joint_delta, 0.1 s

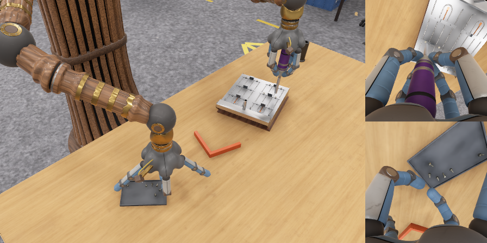R joints 38 79 -110 73 84 -68 -110, 777 -279 795, 0 -1 -100, -85 53 0, 13, tips 0 -16 163, 146 0 157, 0 16 163, -144 0 160. L joints 46 61 -69 86 57 -103 111, 774 332 951, 5 0 -100, -15 -99 -1, 19, tips 0 20 177, 21 0 178, 0 -18 177, -17 1 178. Torso joints 366. Base. Camera 1260 -660 1630, -53 51 -68, 69 72 0

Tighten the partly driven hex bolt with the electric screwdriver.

R499498499498499501499499t500500500i500500500m500499500r497500497 L523496482542509493523485t503483490i470504481m504524484r520497488 T502 B500500500
